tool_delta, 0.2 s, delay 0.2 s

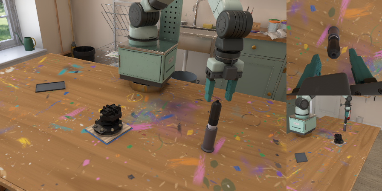R 251 330 632, 0 100 0, -99 0 -13, 58. Camera 545, 2 47 88, 100 -3 0

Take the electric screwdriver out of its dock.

R499500543500500507500
